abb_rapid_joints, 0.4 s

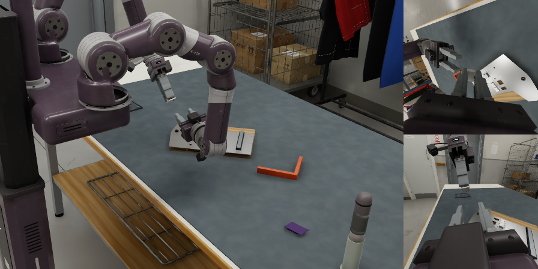R joints 11 74 28 84 -88 -90 -19, 408 -30 177, 21 98 -1, 95 -21 22, 35. L joints 3 20 55 87 70 42 -82, 407 65 216, 5 -63 -78, 28 75 -59, 19. Torso joints 815. Base. Camera -418 -1230 845, 53 71 -45, 81 -59 2
T_ROB_R: MoveAbsJ [11.1,74.2,28.3,83.7,-88.4,-89.5,-18.9], vmax, fine, tool0;
T_ROB_R: g_MoveTo 35.2;
T_ROB_L: MoveAbsJ [3.0,19.7,55.2,86.9,70.4,41.9,-82.2], vmax, fine, tool0;
T_ROB_L: g_MoveTo 19.1;
Set_torso [815.2];
Set_base [0.0,0.0,0.0];

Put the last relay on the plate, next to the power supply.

T_ROB_R: MoveAbsJ [14.5,58.9,31.7,97.0,-79.4,-70.2,-23.6], vmax, fine, tool0;
T_ROB_L: MoveAbsJ [-1.5,28.4,46.2,85.0,63.6,34.3,-58.8], vmax, fine, tool0;
T_ROB_L: g_MoveTo 13.1;
Set_base [0.0,0.1,0.0];
